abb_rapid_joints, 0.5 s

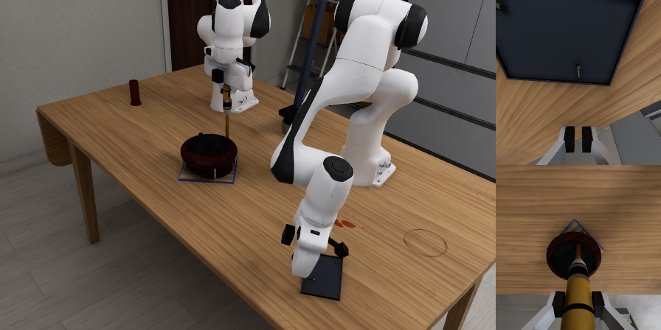R joints 25 -7 26 136 3 51 49, 363 20 272, 3 0 -100, 0 100 0, 29. L joints -32 27 10 127 23 24 -93, 582 557 71, 16 -18 -97, 76 65 0, 8. Camera 1236 1090 859, -57 -63 -53, -75 66 3
T_ROB_R: MoveAbsJ [25.0,-7.1,26.3,135.5,3.0,50.6,49.3], vmax, fine, tool0;
T_ROB_R: g_MoveTo 29.4;
T_ROB_L: MoveAbsJ [-31.7,27.0,10.0,127.0,22.7,23.8,-92.9], vmax, fine, tool0;
T_ROB_L: g_MoveTo 8.0;

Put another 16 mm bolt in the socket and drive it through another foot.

T_ROB_R: MoveAbsJ [25.1,-7.8,26.2,136.4,3.4,49.9,49.0], vmax, fine, tool0;
T_ROB_R: g_MoveTo 0.2;
T_ROB_L: g_MoveTo 9.0;
